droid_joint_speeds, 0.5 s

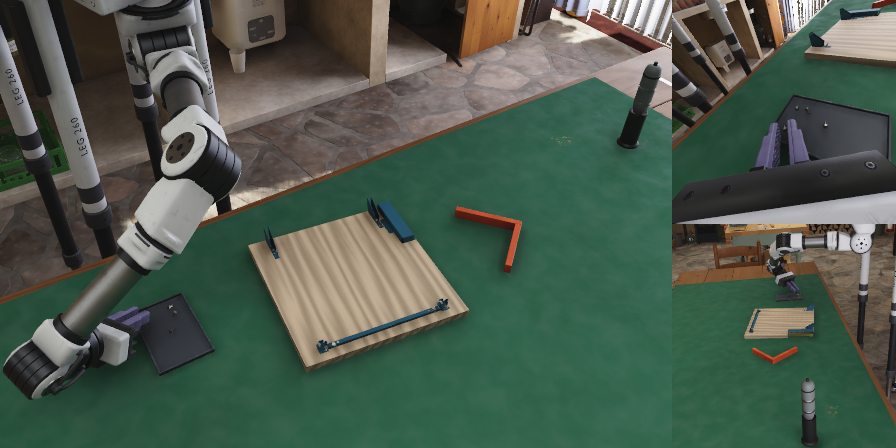R joints 23 93 124 81 52 113 153, 477 -287 29, -30 83 -47, 94 34 0, 12. Torso joints 606. Base. Camera 1219 -586 896, -51 54 -67, 73 69 0

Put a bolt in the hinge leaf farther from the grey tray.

[-0.03, -0.01, 0.01, 0.06, 0.01, -0.03, -0.03, 0.89, 0.000, 0.000, 0.000, 0.000]
